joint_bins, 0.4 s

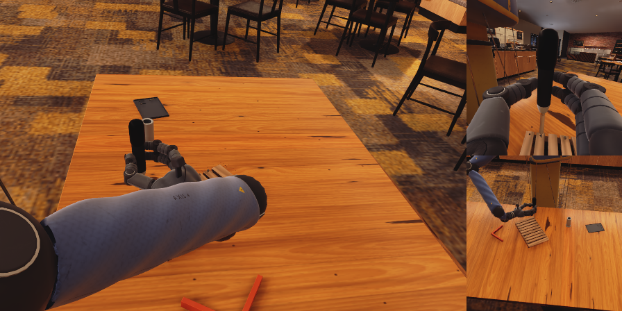R joints 24 62 -54 93 -66 63 88, 483 -281 184, -27 96 1, 96 27 1, 23, tips 0 -22 176, 15 24 178, -15 24 178. Torso joints 864. Base. Camera 274 -962 708, 46 67 -58, 86 -50 10

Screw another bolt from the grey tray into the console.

126 130 132 132 130 127 133 13 128 128 128 128 128 128 128 128 128 128 128 128 128
